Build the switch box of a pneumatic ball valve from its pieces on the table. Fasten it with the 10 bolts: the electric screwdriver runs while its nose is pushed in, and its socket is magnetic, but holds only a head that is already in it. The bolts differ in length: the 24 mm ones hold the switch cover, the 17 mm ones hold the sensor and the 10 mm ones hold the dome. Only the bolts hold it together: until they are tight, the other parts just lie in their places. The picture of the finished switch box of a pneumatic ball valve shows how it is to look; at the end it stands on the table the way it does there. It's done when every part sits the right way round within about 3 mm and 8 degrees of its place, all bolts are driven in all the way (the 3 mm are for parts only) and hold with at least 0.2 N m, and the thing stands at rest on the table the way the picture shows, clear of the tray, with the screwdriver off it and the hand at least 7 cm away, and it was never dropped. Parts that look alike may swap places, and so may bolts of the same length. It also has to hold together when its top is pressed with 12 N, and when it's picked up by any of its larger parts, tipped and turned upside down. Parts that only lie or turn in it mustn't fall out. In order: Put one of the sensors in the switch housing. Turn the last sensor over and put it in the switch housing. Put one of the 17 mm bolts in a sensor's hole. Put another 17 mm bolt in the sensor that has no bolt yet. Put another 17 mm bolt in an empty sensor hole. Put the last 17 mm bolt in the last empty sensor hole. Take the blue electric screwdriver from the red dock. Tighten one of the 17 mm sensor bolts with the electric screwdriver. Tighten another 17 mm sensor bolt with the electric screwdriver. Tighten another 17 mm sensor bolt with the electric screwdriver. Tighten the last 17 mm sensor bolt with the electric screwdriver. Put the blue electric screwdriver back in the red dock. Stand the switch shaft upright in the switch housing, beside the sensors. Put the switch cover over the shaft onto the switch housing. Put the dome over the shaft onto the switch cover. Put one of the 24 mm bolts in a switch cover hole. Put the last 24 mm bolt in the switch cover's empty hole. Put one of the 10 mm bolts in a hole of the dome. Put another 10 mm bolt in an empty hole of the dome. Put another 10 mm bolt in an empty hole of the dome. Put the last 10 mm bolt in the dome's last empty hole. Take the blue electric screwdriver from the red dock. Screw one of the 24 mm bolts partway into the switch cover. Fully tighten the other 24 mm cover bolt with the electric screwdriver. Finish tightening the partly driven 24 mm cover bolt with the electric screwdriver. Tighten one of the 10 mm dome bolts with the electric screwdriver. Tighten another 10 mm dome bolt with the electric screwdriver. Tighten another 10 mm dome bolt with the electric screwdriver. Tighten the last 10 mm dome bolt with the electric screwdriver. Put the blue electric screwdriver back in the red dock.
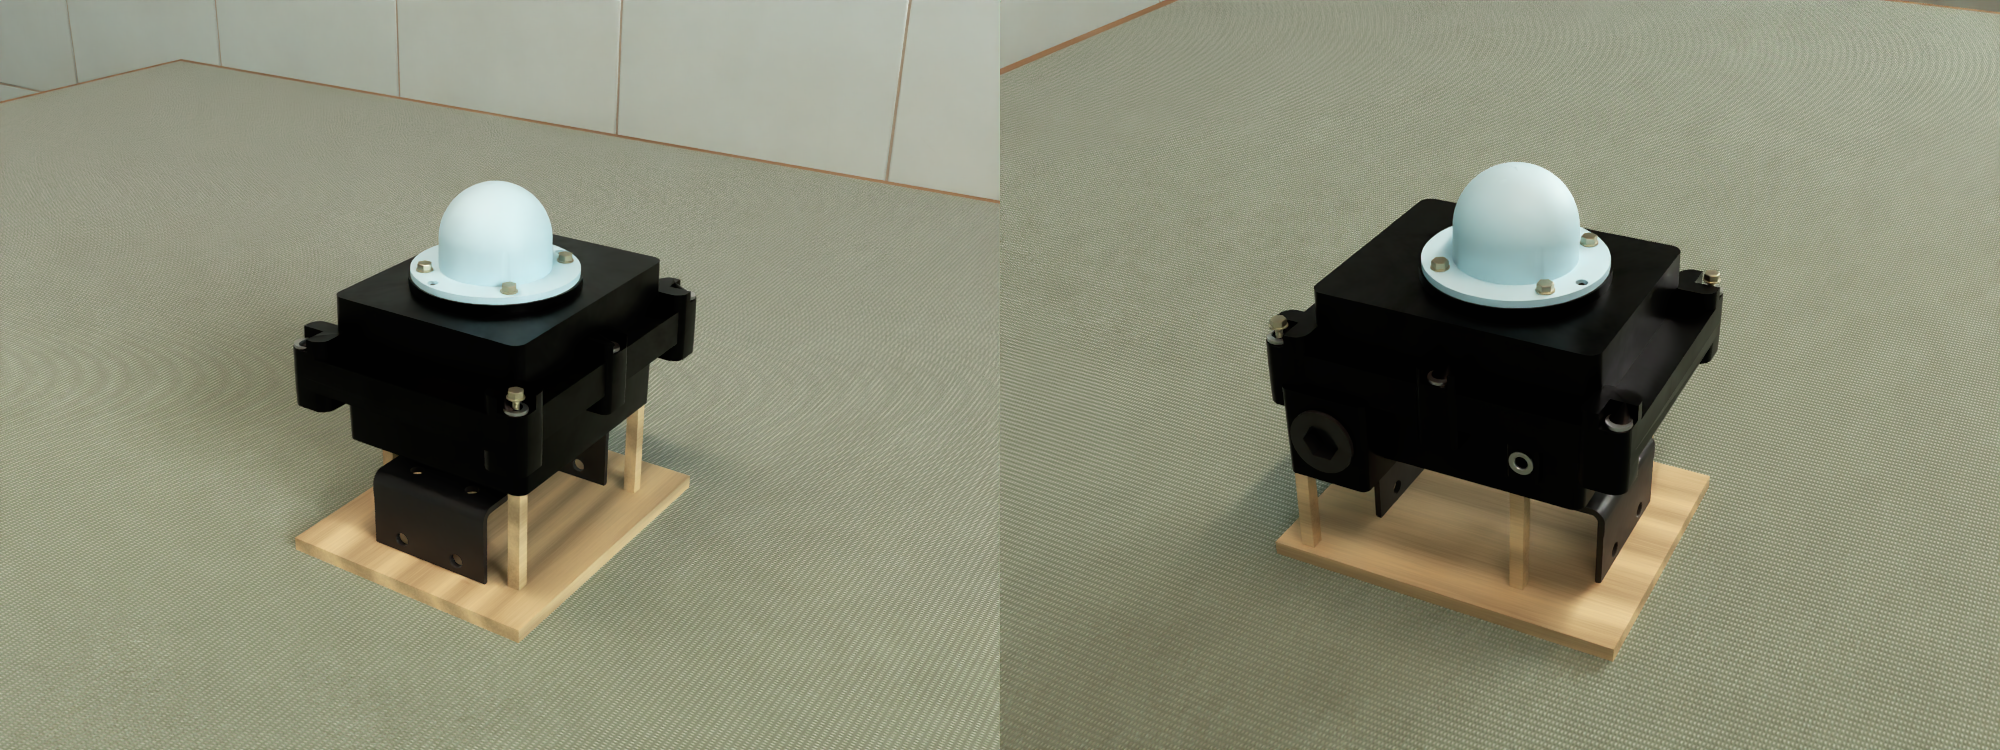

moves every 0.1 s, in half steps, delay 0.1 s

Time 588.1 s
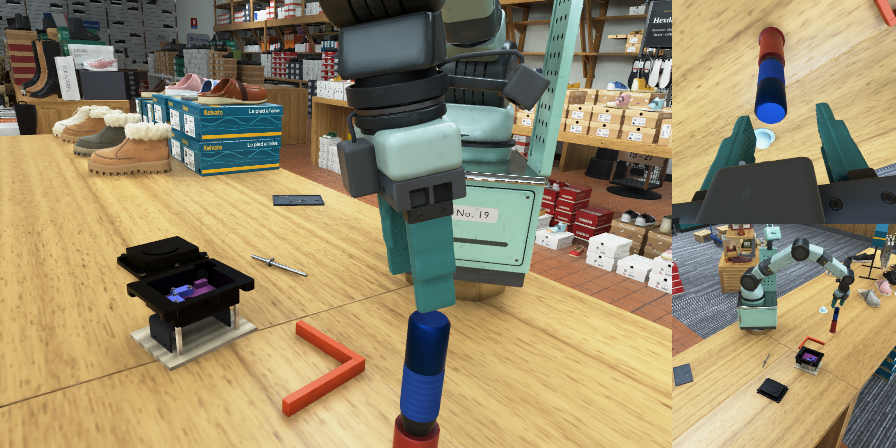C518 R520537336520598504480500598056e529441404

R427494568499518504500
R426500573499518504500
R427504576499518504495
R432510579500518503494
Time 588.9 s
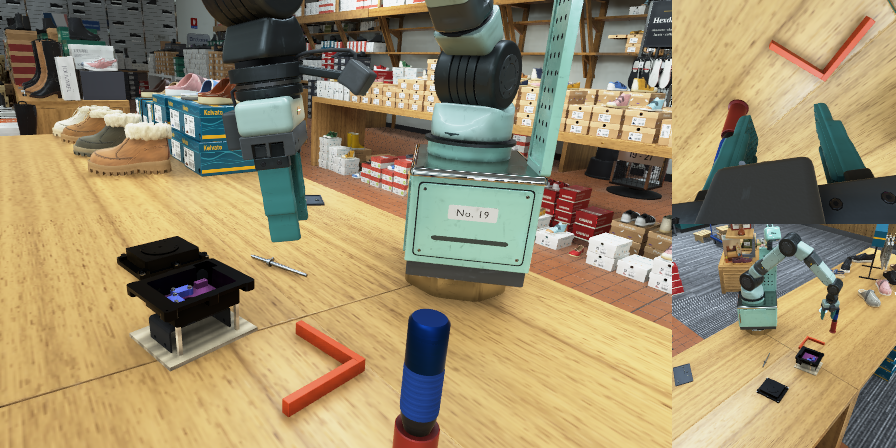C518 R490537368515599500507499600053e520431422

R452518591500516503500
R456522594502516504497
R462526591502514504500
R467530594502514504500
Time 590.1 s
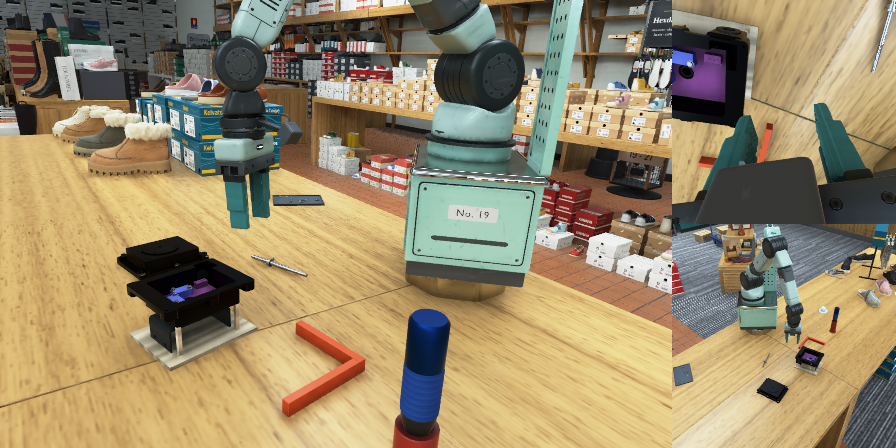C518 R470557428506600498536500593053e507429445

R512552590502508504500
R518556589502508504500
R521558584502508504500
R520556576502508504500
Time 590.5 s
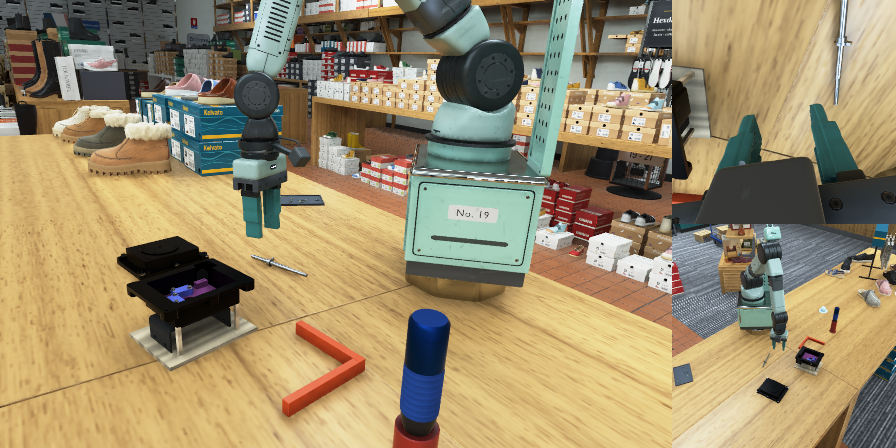C518 R472568448503600499542500591046e500433454

R520554566503506502500
R515542545503504502503
R511530530
R506518516
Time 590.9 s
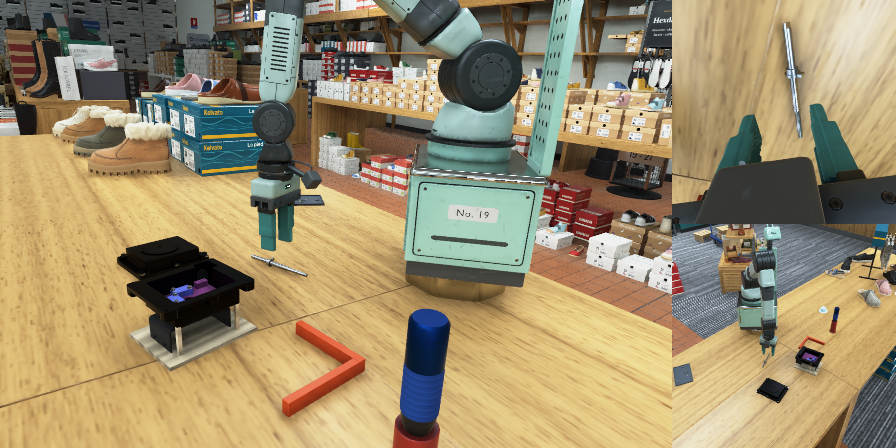C518 R476578460501600500546499589046e492441462

R503508507500500500495
hold
hold
hold
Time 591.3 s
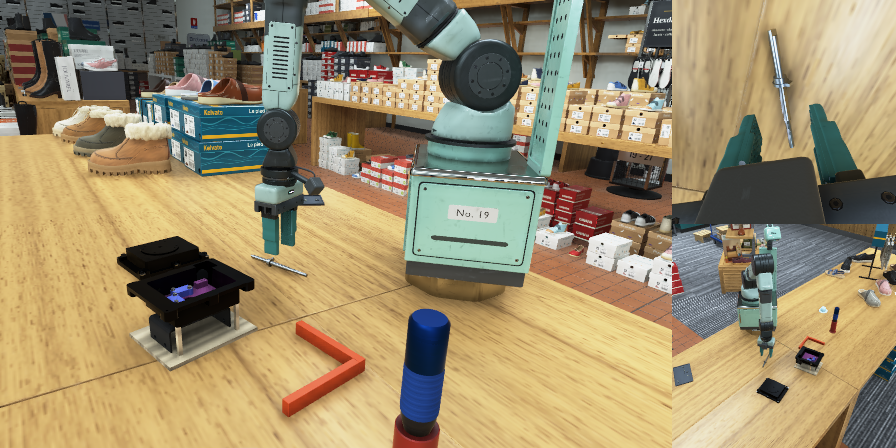C518 R477582463501600500547499588044e490443463

hold
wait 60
R500502500500502500503
R499504502
R499510502499502502497
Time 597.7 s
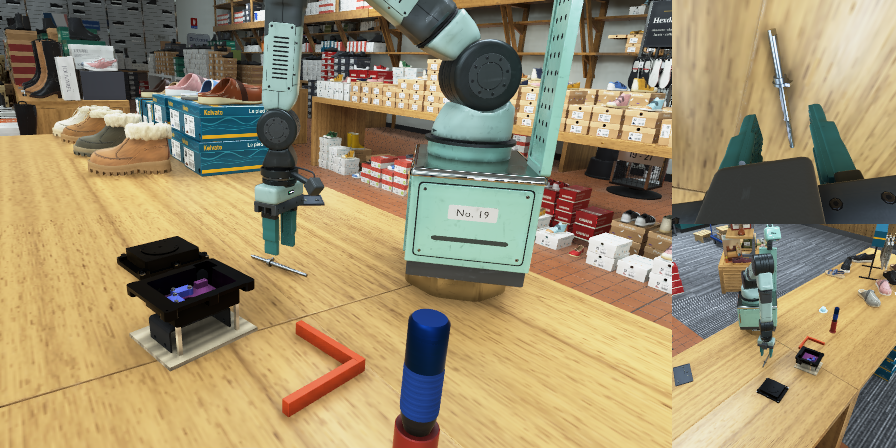C518 R477582463501600500547499588044e490443463

R499516502499502502497
R502522501
R500526500500502500497
R500526500500504500500
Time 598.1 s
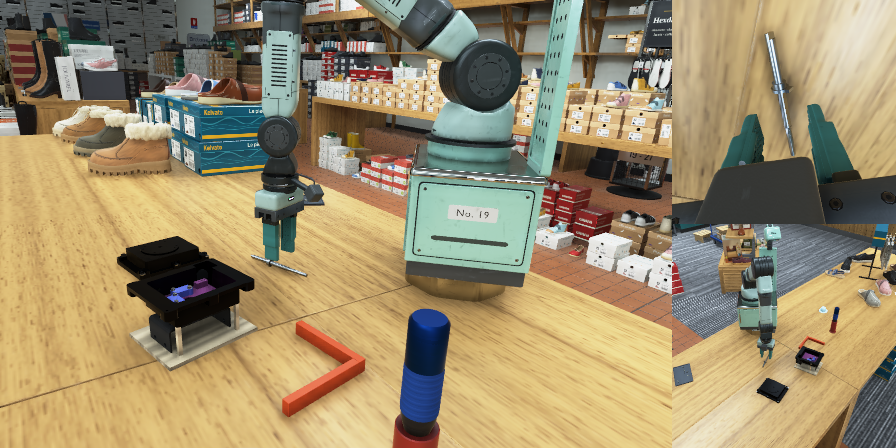C518 R477585464500600500548500588042e488445464

R499524502500502500497
R499520502500502500497
R499516502500502500497
R500512500
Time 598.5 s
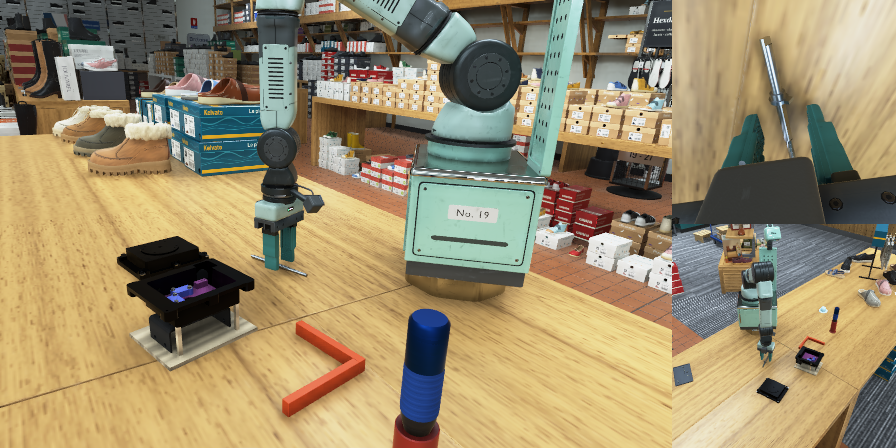C518 R477591464500600500550500587041e485450464

R500508500
R500506500500500500497
hold
R500502500
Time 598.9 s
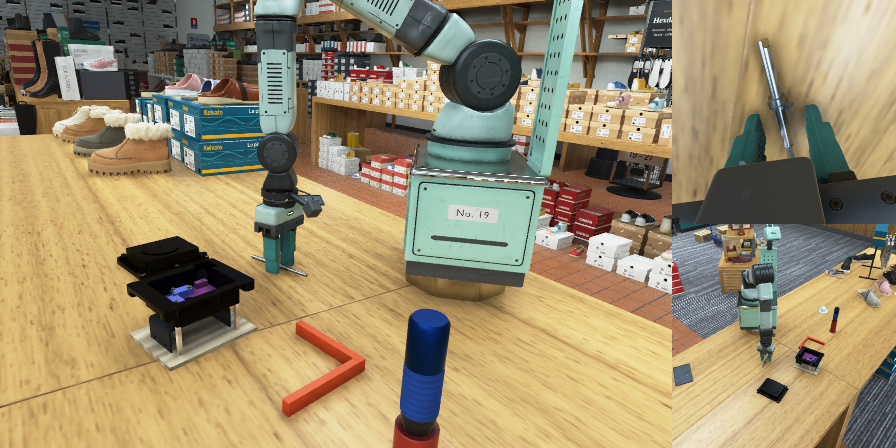C518 R477592464500600500550500586035e484452465

R500500500502500501497
hold
R500500500500500500497
hold
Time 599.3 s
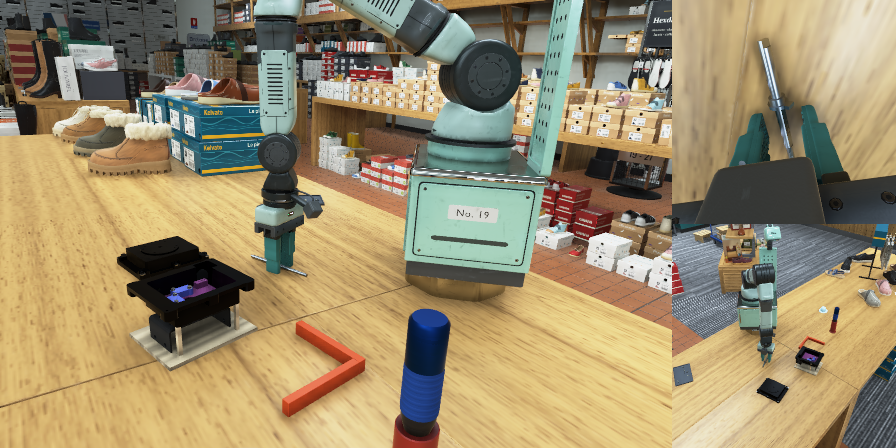C518 R477592464500600500550500586032e484452464

R500500500500500500497
hold
R500500500500500500497
hold
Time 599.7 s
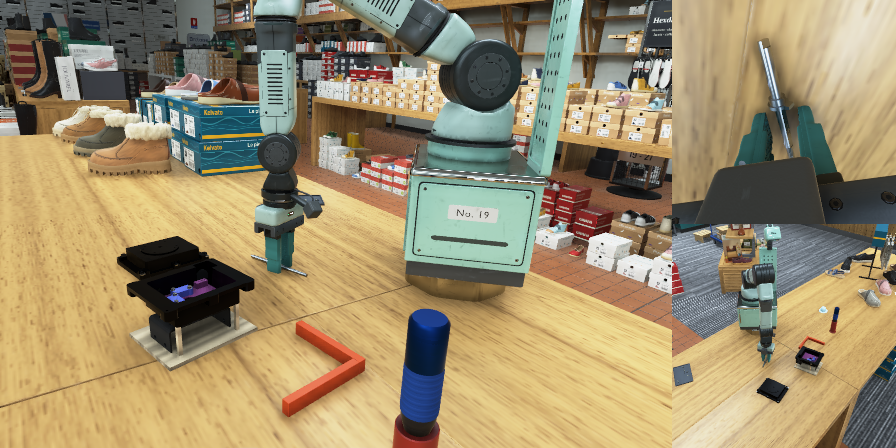C518 R477592464500600500550500586023e484452464

R500500500500500500497
hold
R500500500500500500497
hold
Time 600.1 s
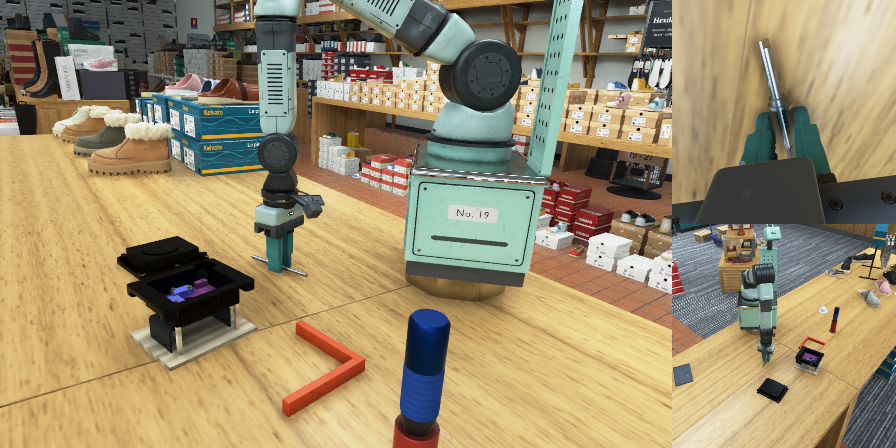C518 R477592464500600500550500586017e484452464

R500500500500500500497
hold
R500500500500500500497
hold
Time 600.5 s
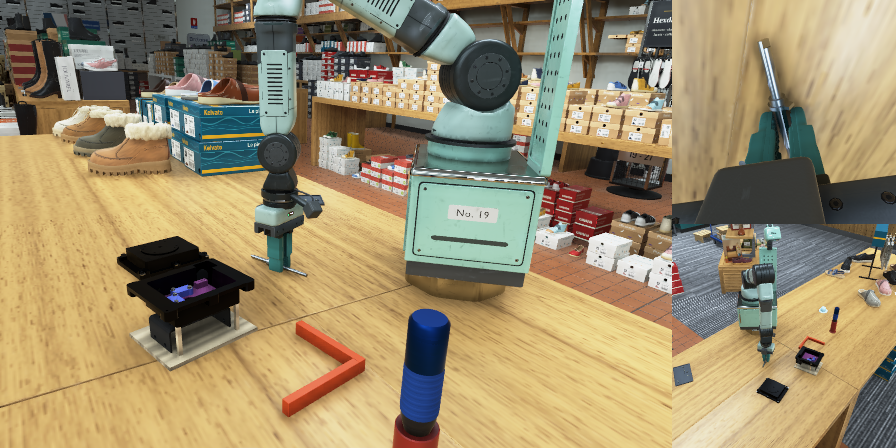C518 R477592464500600500550500586011e484452464

R500500500500500500497
hold
R500500500500500500497
hold
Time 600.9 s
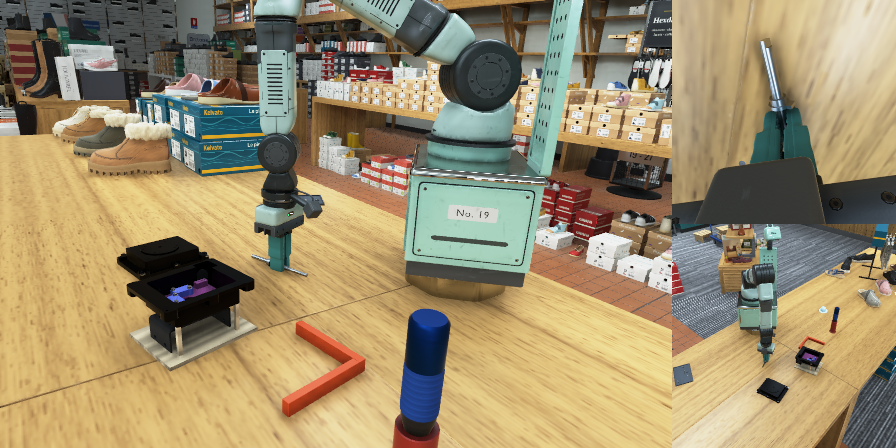C518 R477592464500600500550500586007e484452464

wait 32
R500498500
R500494500
R497490500500502500500
R493488500500506500500
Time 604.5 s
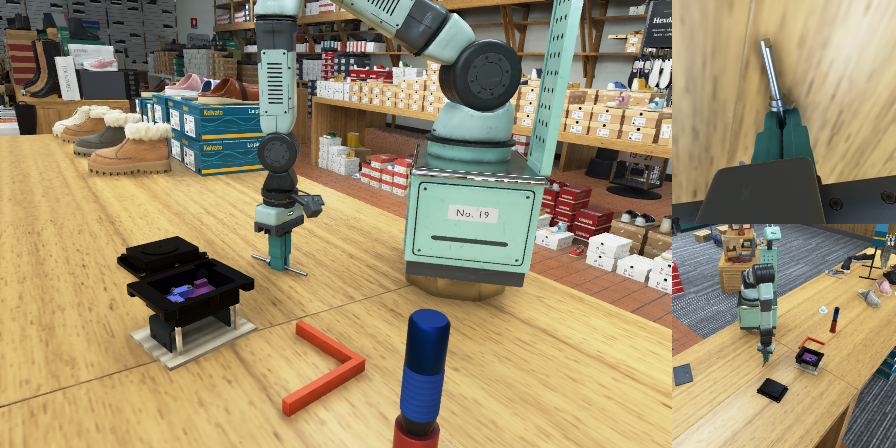C518 R477592464500600500550500586006e484452464

R484488498500512500500
R477488498500518500500
R470492498500524500500
R462496498499530502500
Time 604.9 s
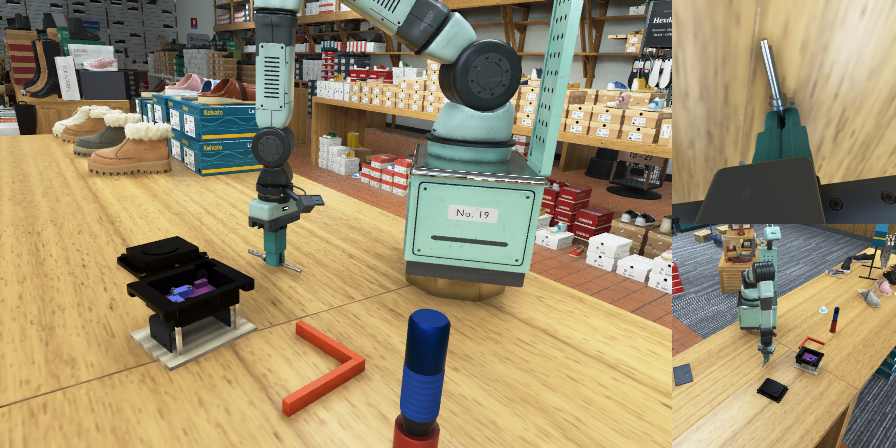C518 R474589464500600500557500582005e486450464

R462502498500530500500
R468504500500524500507
R477508498500518500500
R486508500500512500500
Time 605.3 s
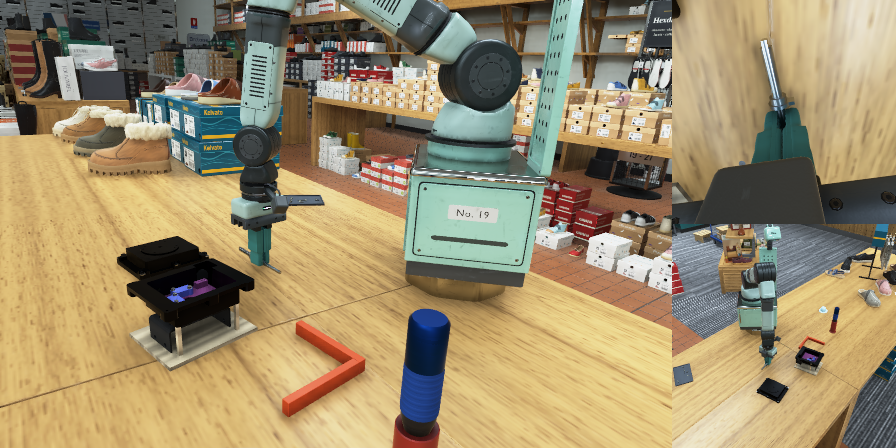C518 R467589463500600500571500570005e485451462

R493510500500508500500
R496510499
R498508499
R500504500
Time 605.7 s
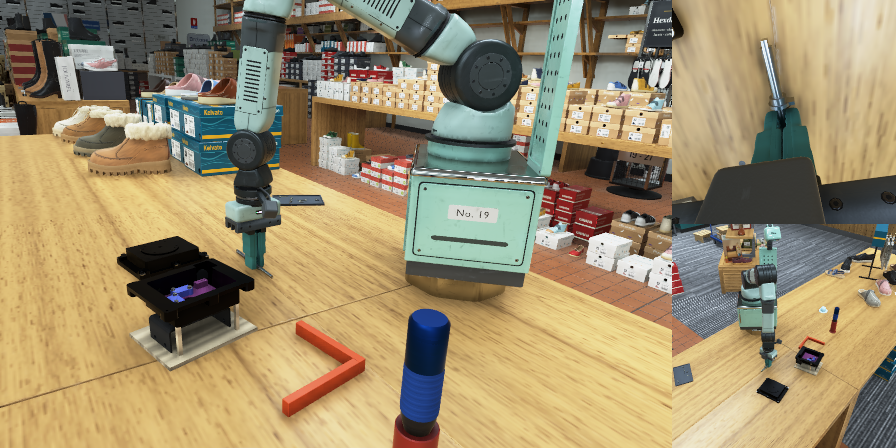C518 R464592463500600500577500564006e484453461

R500502500
R500502500500500500515
R500502500500500500514
hold
hold
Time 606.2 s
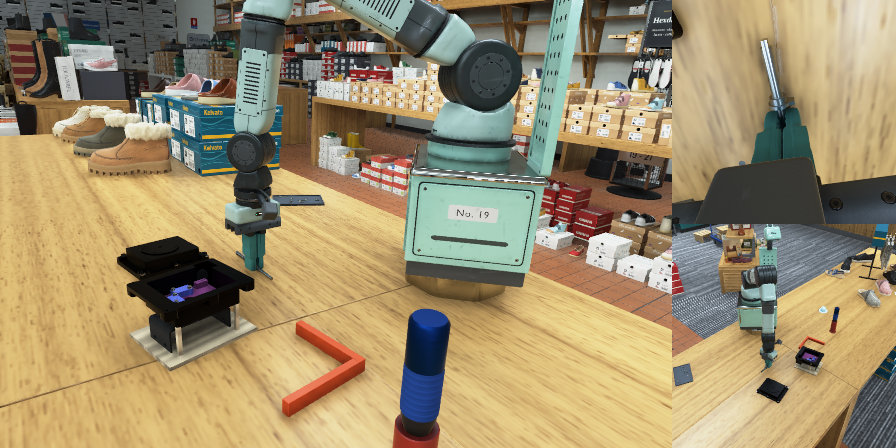C518 R464592463500600500577500564006e483454461

hold
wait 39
R502498501
R502494501
R500488500
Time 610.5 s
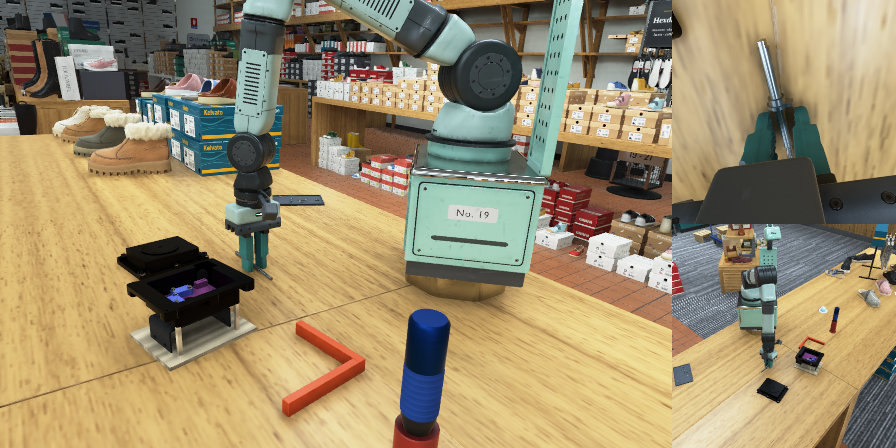C518 R464592463500600500577500564020e483454461

R500484500502500501504
R503480495503500502500
R507478490507500505511
R510476485512500511500
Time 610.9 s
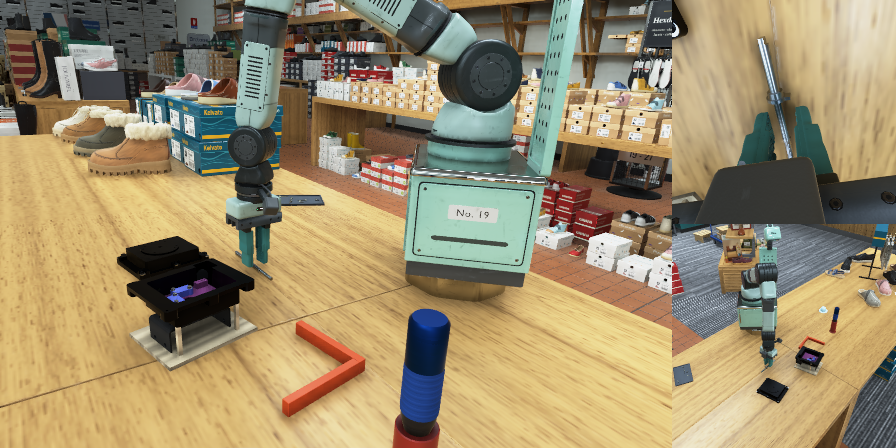C518 R465589463499600501577500564024e485451460

R516478482517500514510
R519480477520500517500
R521482473524500517507
R519482477523500516500
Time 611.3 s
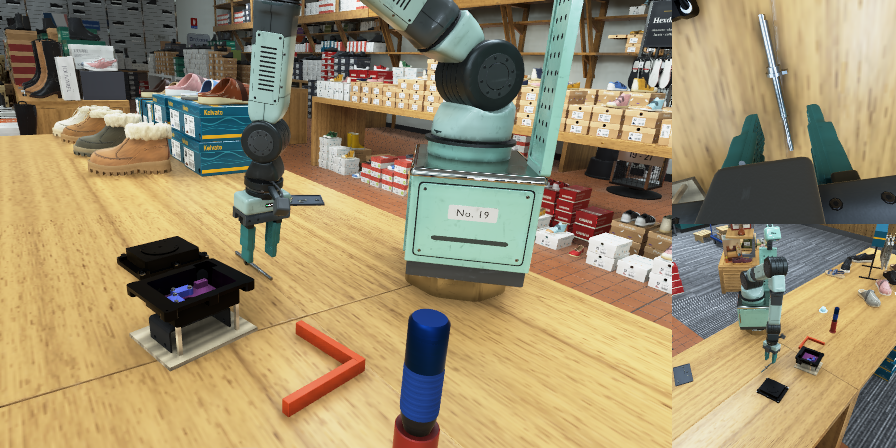C518 R468584459490599512577500564041e491447444

R516484482517500514500
R512490486512500511500
R507494490508500506500
R503496495505500503500
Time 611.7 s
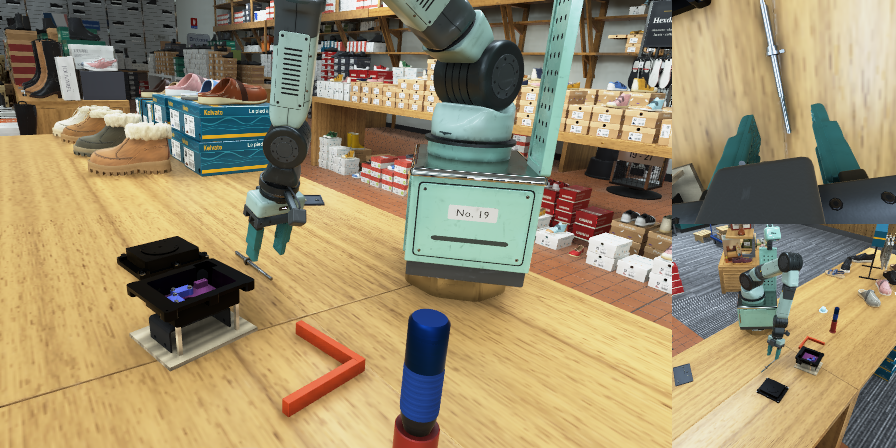C518 R471581455479595524577500564048e500447425

R501498498502500501505
hold
hold
R500500500500500500497
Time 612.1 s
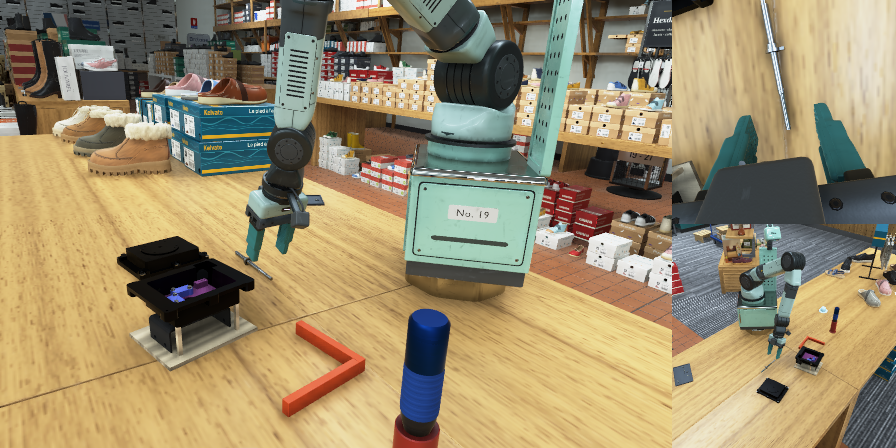C518 R472581454478594526577500564053e502447421

hold
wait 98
R500500500500500500503
R499502502503500502500
R499504502507500505492
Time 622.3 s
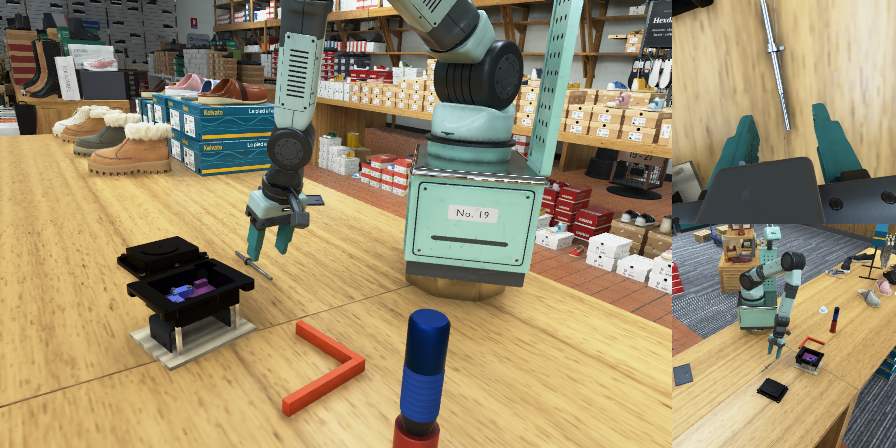C518 R472581454478594526577500564050e502448421

R498508503511500508500
R498512503515500513481
R497514505522500518500
R494514505525500520492
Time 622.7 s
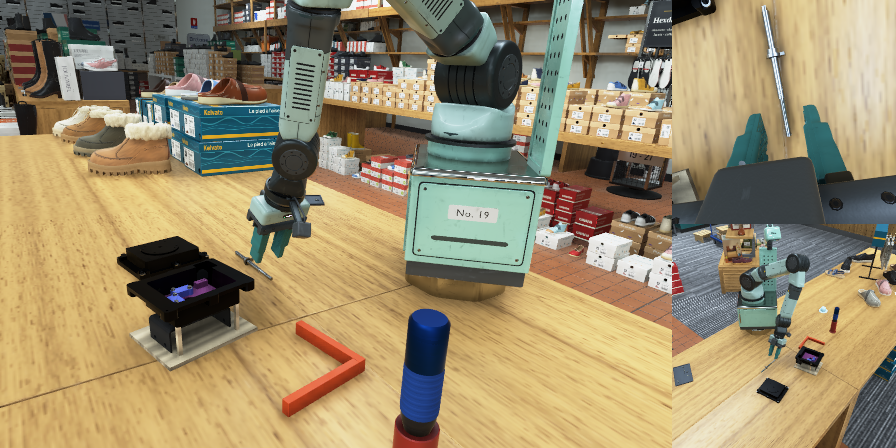C518 R471582455474591532577500564035e506453412

R494514505525498520500
R495512504523500519495
R498514503520500517500
R499514502515500513500
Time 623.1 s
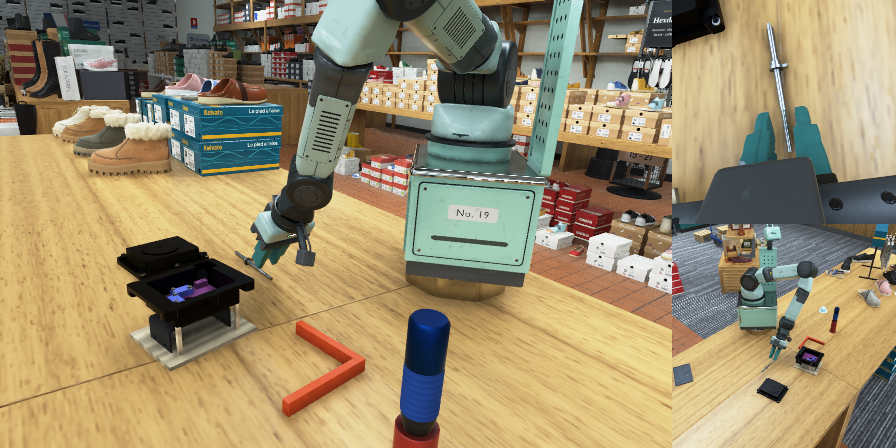C518 R470585456460578548577500564021e519470392

R499516502510500510500
R499514502507500505500
R500514500
R498510499
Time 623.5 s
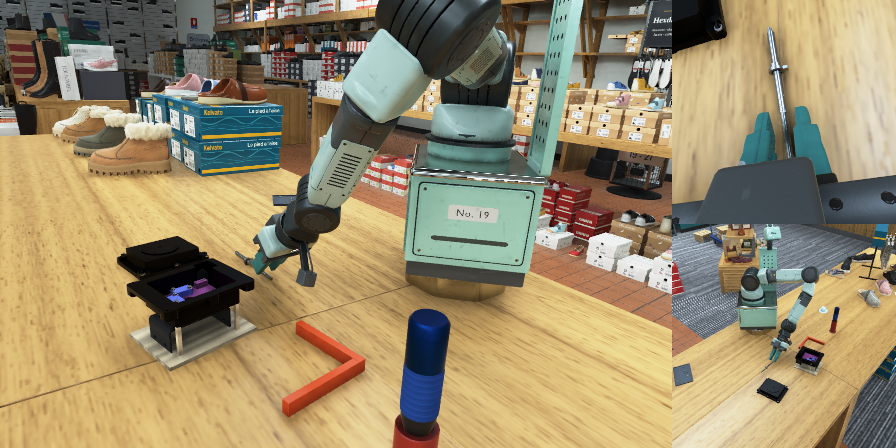C518 R470588456455571554577500564021e528483384

R500508500
hold
R500502500
R500502500500500500479
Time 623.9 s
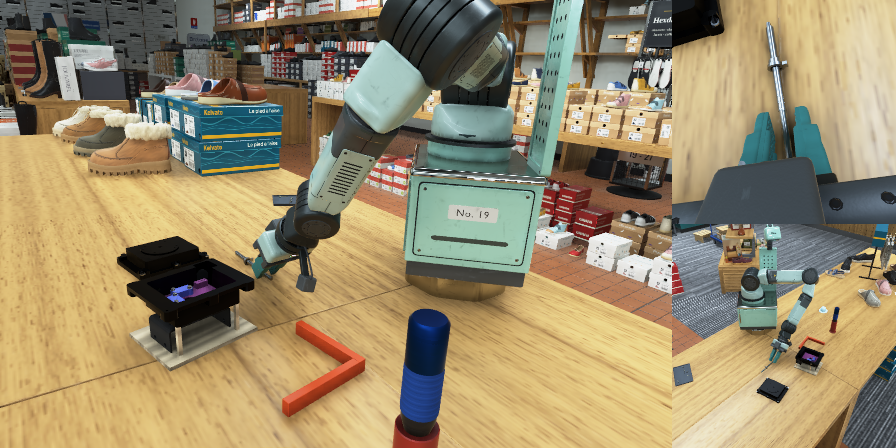C518 R470590456455570555577500564021e528485384

hold
hold
hold
hold
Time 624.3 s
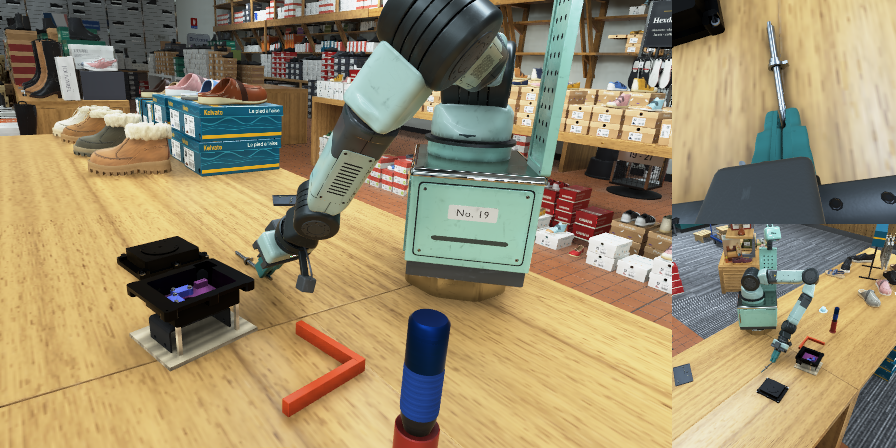C518 R470590456455570555577500564005e528485384

hold
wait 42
R500498500
R500494500
R498486499
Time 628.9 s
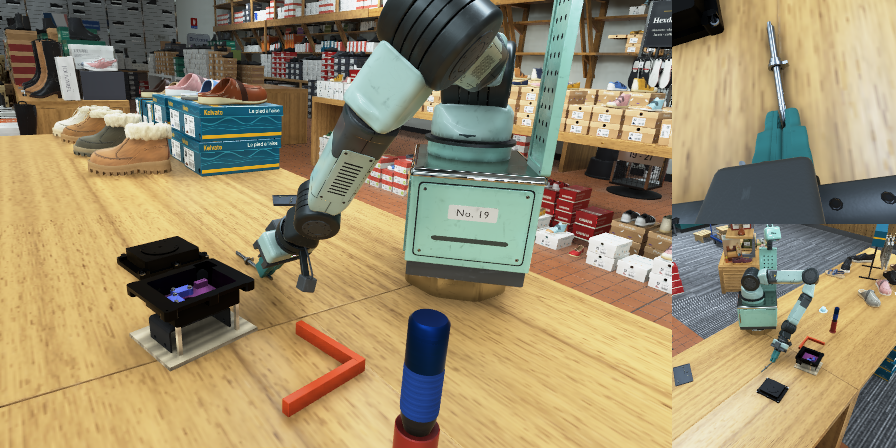C518 R470590456455571555577500564005e528485384

R498478499
R498468496500498497500
R495460494499496492500
R492452487498494482500
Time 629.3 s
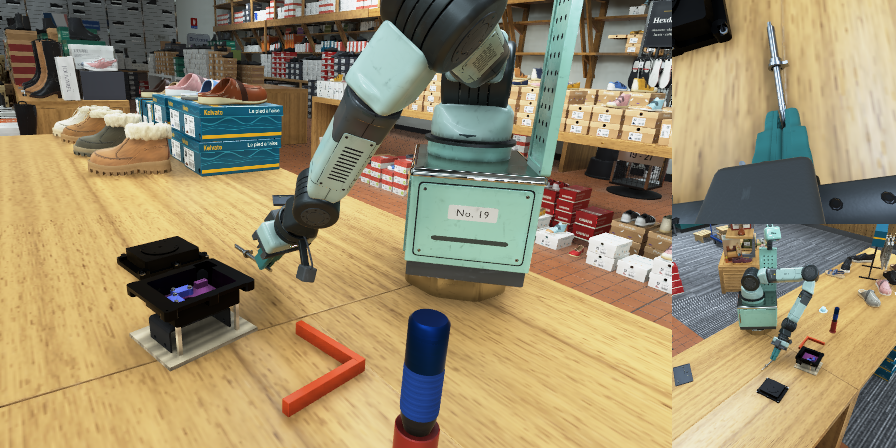C518 R469585455455572554576499565005e529480385

R488448482497490476500
R486448475498488472500
R484452474498486469500
R485456472498484469500
